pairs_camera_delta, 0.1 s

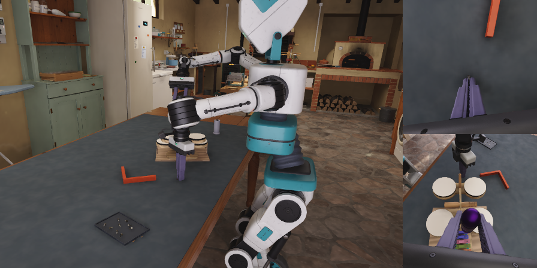R -112 -134 1474, -8 93 -35, -100 -6 7, 35. L -88 181 1239, -4 96 29, -58 -26 77, 2. Base. Camera 1311, 4 -96 -29

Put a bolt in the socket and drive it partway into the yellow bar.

R: position x=+0 y=-1 z=+0 grip=-10 | L: position x=+0 y=-2 z=-1 rotation rx=+0.1 ry=+0.0 rz=-0.1 grip=-2 | base forward=+0 left=+0 turn_left=+0.0
